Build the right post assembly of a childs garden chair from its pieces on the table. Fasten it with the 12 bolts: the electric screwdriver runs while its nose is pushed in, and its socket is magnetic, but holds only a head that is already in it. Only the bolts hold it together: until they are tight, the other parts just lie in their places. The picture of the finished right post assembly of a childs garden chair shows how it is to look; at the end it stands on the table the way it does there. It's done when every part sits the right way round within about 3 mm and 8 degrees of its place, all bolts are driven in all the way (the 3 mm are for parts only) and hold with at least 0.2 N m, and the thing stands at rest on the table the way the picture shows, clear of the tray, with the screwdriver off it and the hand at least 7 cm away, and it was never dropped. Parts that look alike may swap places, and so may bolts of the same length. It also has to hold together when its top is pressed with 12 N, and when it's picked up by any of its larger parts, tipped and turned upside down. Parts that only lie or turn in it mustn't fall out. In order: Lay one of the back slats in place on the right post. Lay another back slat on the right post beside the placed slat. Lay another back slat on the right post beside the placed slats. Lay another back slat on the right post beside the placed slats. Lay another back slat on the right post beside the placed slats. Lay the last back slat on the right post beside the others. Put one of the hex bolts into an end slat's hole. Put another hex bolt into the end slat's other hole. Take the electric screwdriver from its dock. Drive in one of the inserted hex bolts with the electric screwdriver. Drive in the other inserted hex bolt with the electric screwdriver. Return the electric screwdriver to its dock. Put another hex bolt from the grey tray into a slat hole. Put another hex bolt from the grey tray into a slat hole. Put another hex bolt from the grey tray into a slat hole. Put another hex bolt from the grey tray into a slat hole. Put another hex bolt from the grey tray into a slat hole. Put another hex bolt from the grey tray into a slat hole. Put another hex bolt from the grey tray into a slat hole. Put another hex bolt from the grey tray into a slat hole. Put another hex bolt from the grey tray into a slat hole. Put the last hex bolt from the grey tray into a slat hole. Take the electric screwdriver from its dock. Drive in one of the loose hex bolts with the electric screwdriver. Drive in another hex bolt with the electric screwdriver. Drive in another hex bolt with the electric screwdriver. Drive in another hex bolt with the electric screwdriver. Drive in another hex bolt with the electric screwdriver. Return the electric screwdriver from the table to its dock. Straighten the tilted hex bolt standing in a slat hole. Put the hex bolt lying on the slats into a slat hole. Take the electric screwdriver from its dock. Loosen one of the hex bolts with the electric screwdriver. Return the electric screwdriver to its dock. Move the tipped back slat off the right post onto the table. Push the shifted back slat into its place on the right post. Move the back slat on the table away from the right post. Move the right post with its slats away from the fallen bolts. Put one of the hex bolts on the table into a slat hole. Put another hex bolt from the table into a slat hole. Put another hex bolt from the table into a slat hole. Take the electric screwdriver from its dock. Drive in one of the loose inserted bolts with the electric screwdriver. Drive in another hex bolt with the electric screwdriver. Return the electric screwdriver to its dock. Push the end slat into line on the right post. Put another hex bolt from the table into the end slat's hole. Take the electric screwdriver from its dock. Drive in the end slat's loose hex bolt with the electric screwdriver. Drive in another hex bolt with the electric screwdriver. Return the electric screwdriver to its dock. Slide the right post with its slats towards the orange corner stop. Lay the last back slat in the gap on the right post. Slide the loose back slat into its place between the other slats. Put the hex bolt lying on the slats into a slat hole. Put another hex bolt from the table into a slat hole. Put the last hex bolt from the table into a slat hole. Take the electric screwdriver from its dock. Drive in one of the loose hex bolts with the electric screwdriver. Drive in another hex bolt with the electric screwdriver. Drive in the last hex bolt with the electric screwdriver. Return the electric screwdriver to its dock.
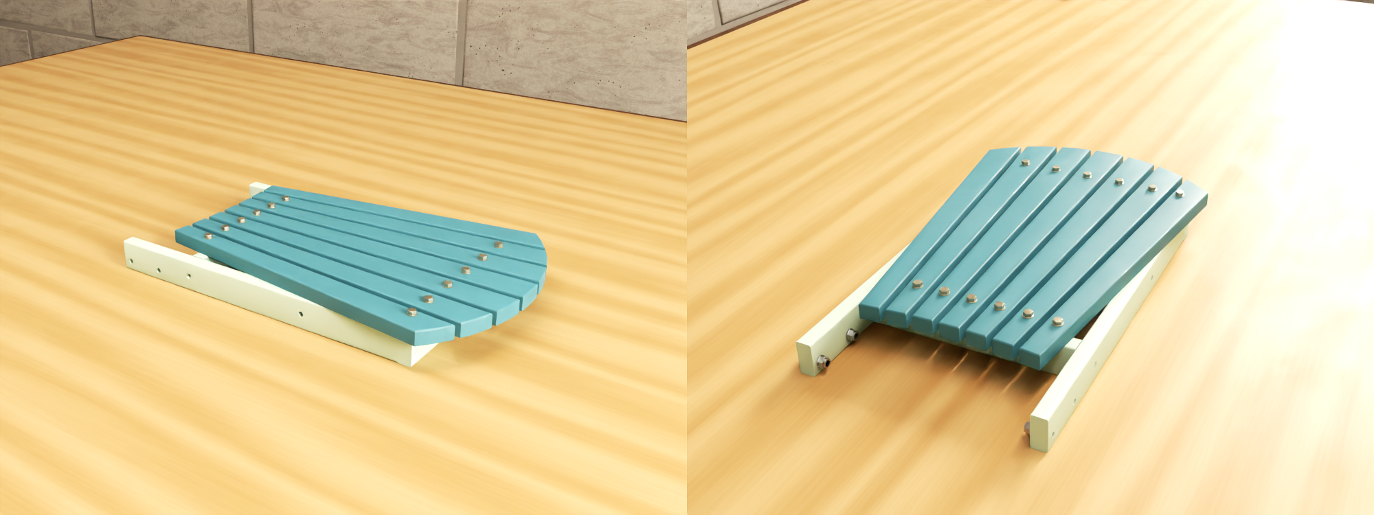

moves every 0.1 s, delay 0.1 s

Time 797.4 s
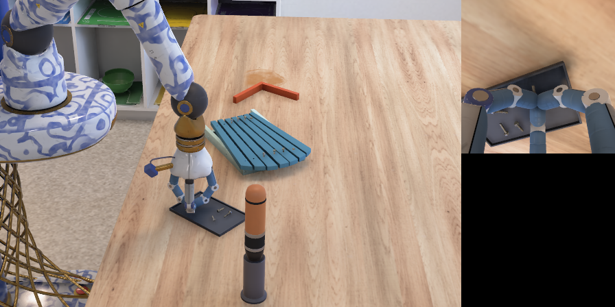C529 R480723596500600499506501600000t500492632i506503631m494503631e439592608

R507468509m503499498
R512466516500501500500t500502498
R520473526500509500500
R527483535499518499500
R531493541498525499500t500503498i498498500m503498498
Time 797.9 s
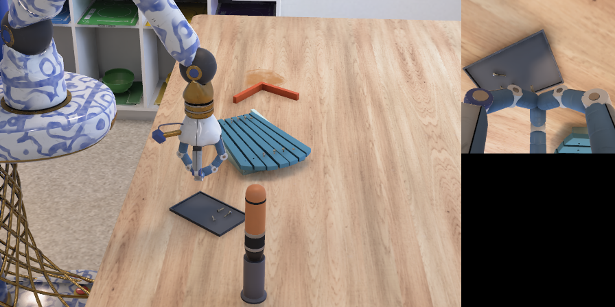C529 R486708604500600499515501599000t500492632i506504631m494503631e435583615

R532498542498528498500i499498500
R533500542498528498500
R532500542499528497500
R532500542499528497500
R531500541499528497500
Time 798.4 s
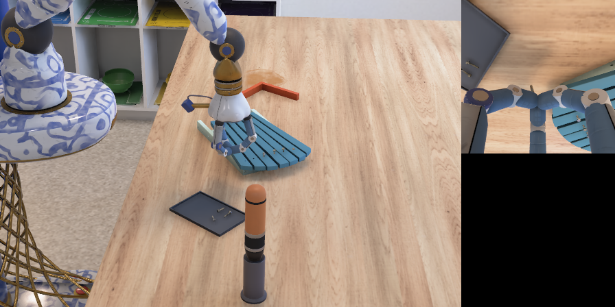C529 R502707627502600495560503580000t500492632i506503631m494503631e445584633

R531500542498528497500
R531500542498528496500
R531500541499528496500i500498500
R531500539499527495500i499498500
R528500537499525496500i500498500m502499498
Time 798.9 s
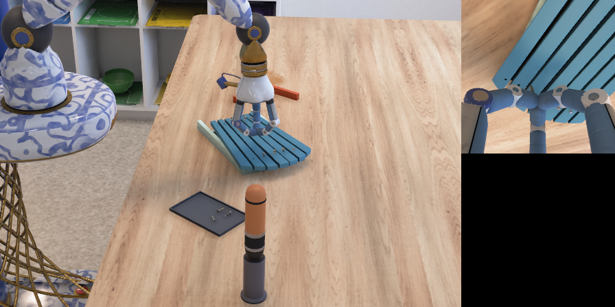C529 R519707651505599490593499536000t500492632i506503631m494503631e454591656

R526500536499523496500t500504497i499498500m503498498
R523501531500521496500
R521504527500518496500i500498500m502499498
R517508522500511497500
R513512518
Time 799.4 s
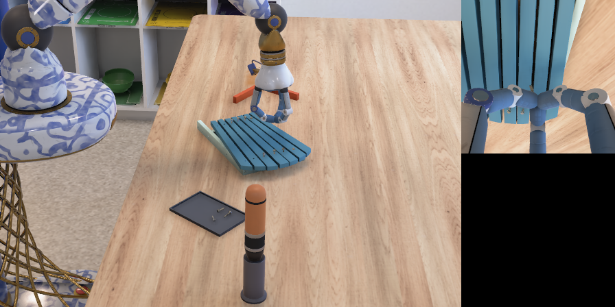C529 R530709667506599488600494503000t500492632i506503631m494503632e459600669

R509514512m502498498
R505514507
R502510503
hold
hold
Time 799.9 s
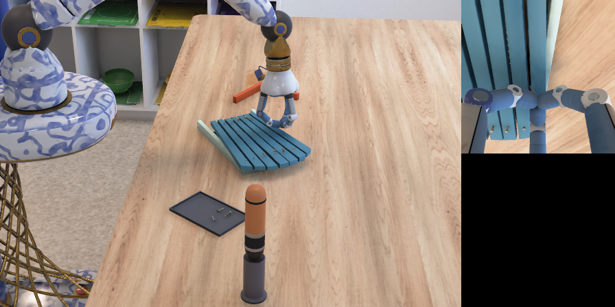C529 R532715671507599488600493503000t500492632i506503631m494503631e461605671

hold
hold
hold
hold
hold
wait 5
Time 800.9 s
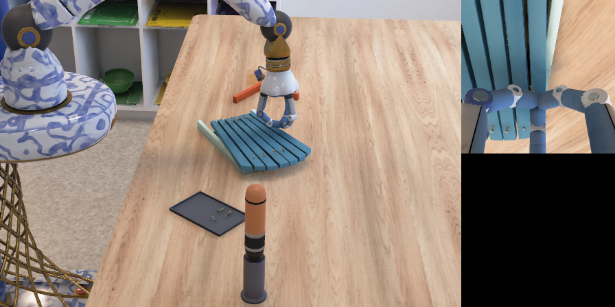C529 R532715671507599488600493503000t500492632i506503631m494503631e461605671

hold
hold
hold
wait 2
Rt500505496
hold
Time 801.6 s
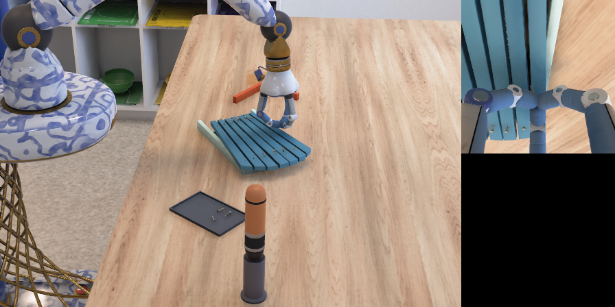C529 R532715671507599488600493503000t500492632i506503631m494503631e461605671

R500500500500501500500t500504497
R499501500500506500500
R498502499500512499500t500505496
R498504499501516498500i499497500m503497498
R498504499501516498500t500504497i500498501m502498499
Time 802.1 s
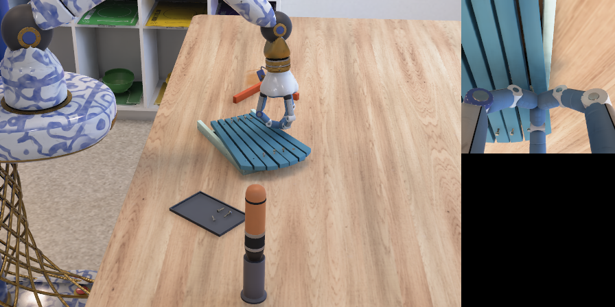C529 R531716671507599488599492488000t500492632i506503631m494503631e461606672

R497504499501511498500i500498500m502498498
R496504499500505499500t500505496i499497499m503498497
R497503499m502498498
R499503499t500504496i500498500
R500502500
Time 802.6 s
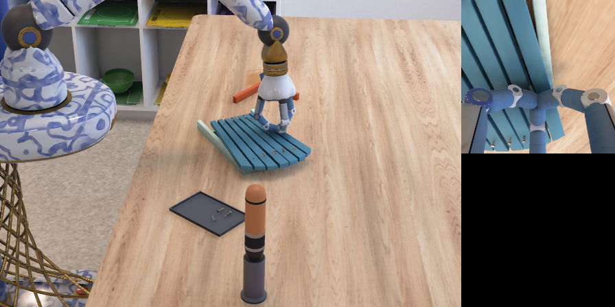C529 R530717670507599487597491478000t500492632i506503631m494503632e461606673

R500501500t500504497
Rt500502499i500499500m501499499
Rt500499500i501500500m499500500
R500500500t500499500i501501500m499501500
Rt500498500i502501500m498501500
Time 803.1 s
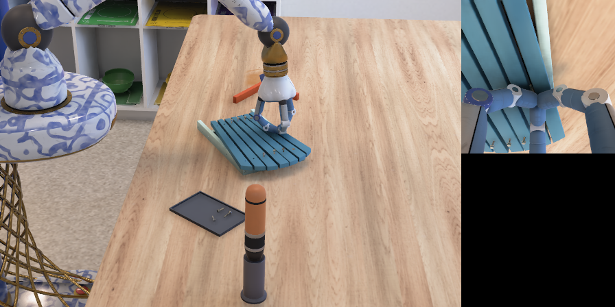C529 R530718670507599487597491478000t500490633i507503631m494503632e461606673

Rt500498500i502501500m498501500
Rt500496499i504502500m496502500
Rt500497500i504502501m496503501
Ri503502501m496503501
Ri502502501
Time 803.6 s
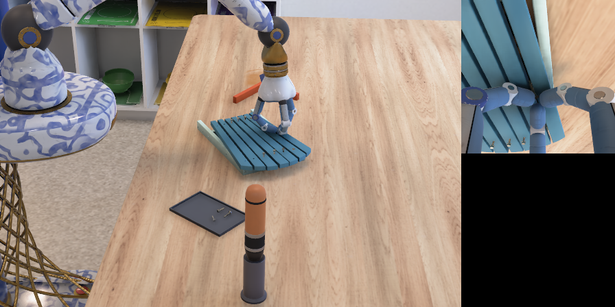C529 R530718670507599487597491478009t500487632i511506632m489506632e461606673

R500500500501500500500t500499500
R498501501506500503500
R496501501512501507500
R497501500511512505500
R499500500506524502500
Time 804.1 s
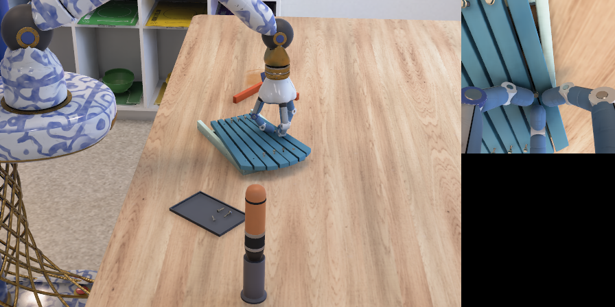C529 R529718671500600497597499476012t500486632i512507632m488507633e463607669

R500500501502507501500
R500500500501477500500
R500500499500458500500
R500499500500454500500
R500499501500454500500
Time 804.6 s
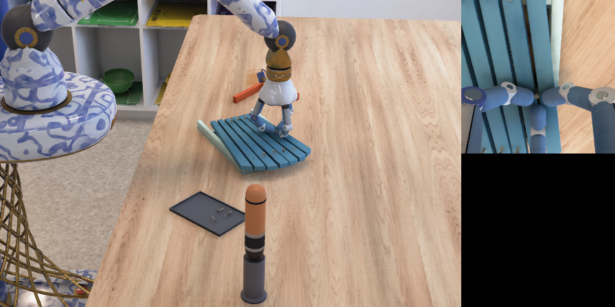C529 R529719671499600500600501507012t500486632i512507632m488507633e464607663

R500499500500456500500
R500500500500485500500
R500500500500522500500
R500500500500535500500e499500513
R500499500500527500500
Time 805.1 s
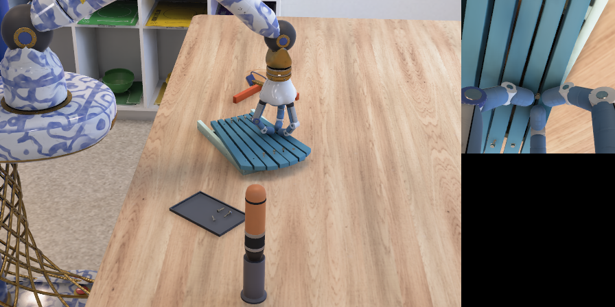C529 R529718671499600500599501515012t500486632i512507632m488507633e464607663

R500500500500515500500
R500500500
hold
Rt500502500i499499500m502499500
Rt500505500i496498500m504498500
Rm504498500
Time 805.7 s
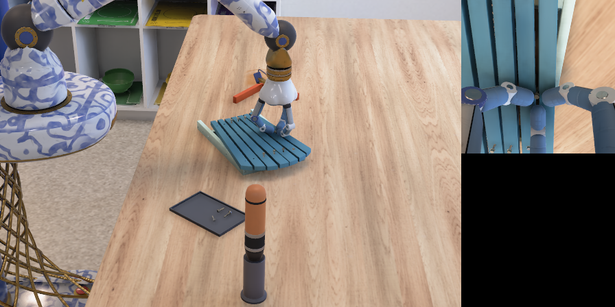C529 R529718671499600500600501502010t500487632i512507632m489506633e464607664

Rt500505500i496498500m505497500
Rt500504500i496498500m505497500
Rt500505500i496497500m505497500
Rt500500499i498498500m501499499
Rt500502498i497498498m503498497
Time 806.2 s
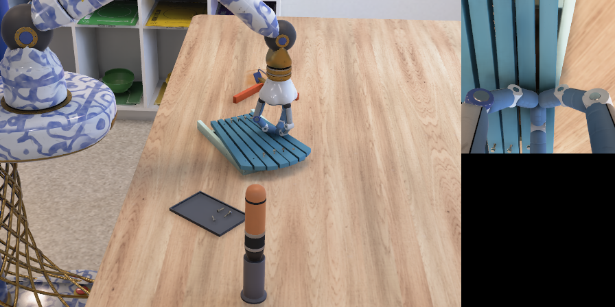C529 R529718671499600500600501502000t500492633i507504633m493504634e464607664

Rt500503497i496498496m505497495
R500498500t500504497i496498496m506497495
R500496500t500505497i495497496
R500492500t500505496i494497495m507496494
R500489500t500506496
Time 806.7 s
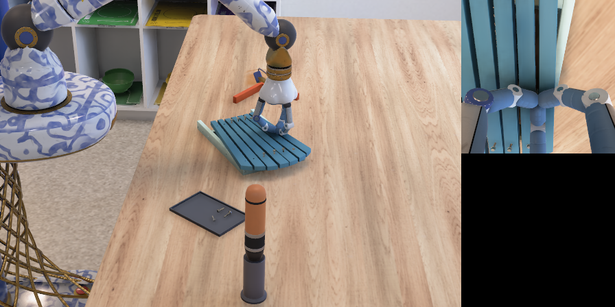C529 R529718671499600500600501502000t500492633i507504633m493503633e464607664

R500488500
R499488499
R498488496500501500500
R496488491
R491492482500503500500i493496495
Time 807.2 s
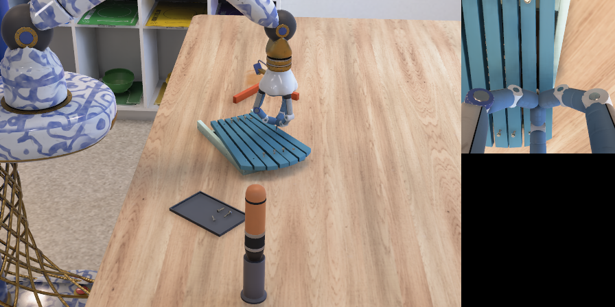C529 R529711670499600500600501502000t500492633i507504633m493504633e461602663

R487497473500504500500m508496494
R483500466500505501500
R482500462500506501500
R482500463500506500500
R484500466500505500500
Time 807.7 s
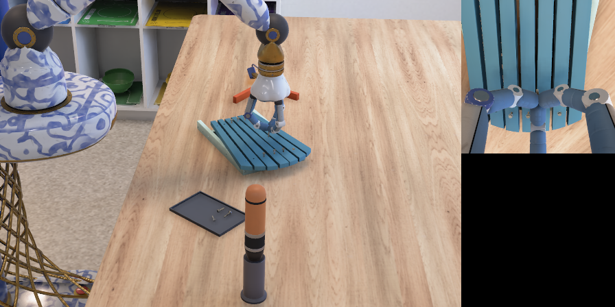C529 R523710656499600500600501494000t500492633i507504633m494504633e459597657

R485500470500504500500
R486500474500504501500
R489500478500504501500
R492500481500503500500
R494503487
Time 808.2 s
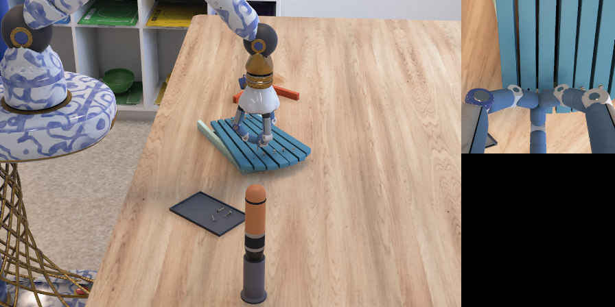C529 R516710640499600500599501486000t500492633i507504633m494504633e456593649

R496506493
R498506497
hold
hold
hold
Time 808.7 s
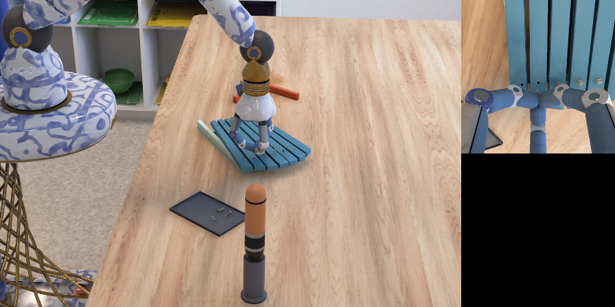C529 R515712636499600500599501485000t500492633i507504633m494504633e456593647

hold
hold
Ri494496495
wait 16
R500500501
R500501503
R500502505
R499502505
R499502502
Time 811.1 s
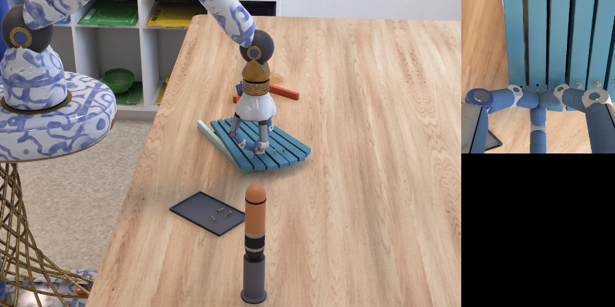C529 R515712638499600500599501485000t500492633i507504633m494504633e456594648

R500502500
hold
R500501500
R499501500
R500502500
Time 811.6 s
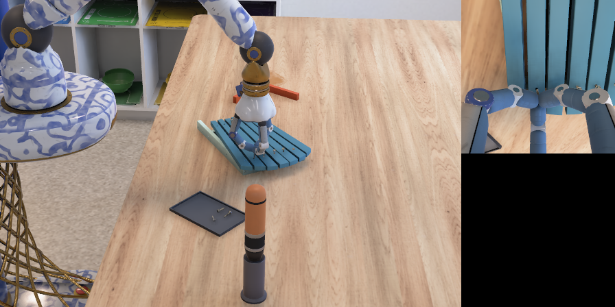C529 R515713638499600500599501485000t500492633i507504633m494504633e457594648

hold
R500501500
hold
R499502500i492496494
R500500500
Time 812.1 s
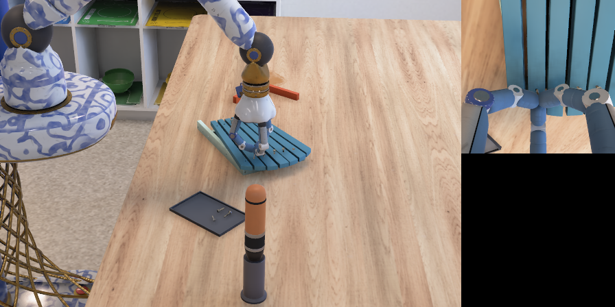C529 R515714638499600500599501485000t500493632i507504633m494504633e457594648

hold
hold
hold
hold
hold
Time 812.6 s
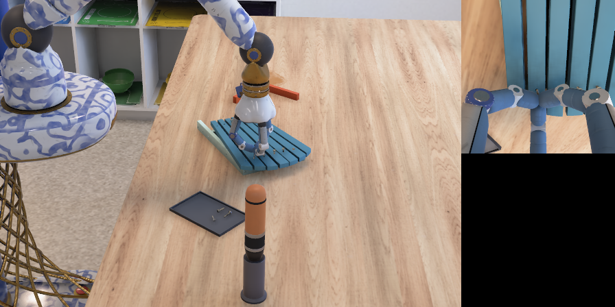C529 R515714638499600500599501485000t500492632i507504633m494504633e457594648

hold
hold
hold
hold
hold
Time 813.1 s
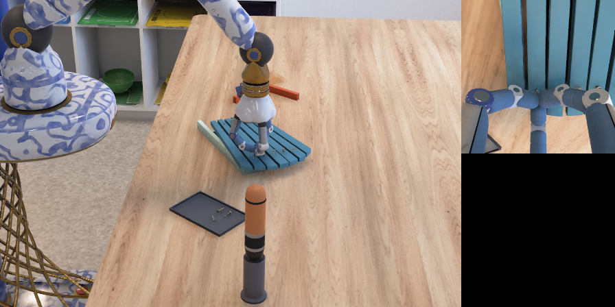C529 R515714638499600500599501485000t500492632i507504633m494504633e457594648

hold
hold
hold
hold
hold
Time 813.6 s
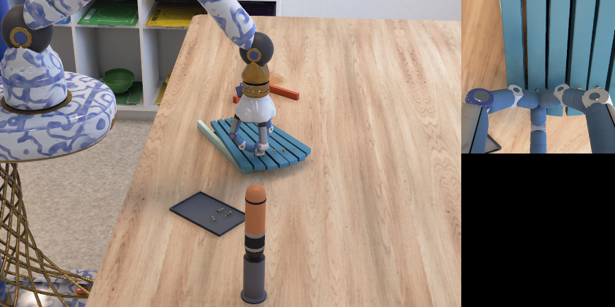C529 R515714638499600500599501485000t500492632i507504633m494504633e457594648

hold
hold
hold
hold
R500499500
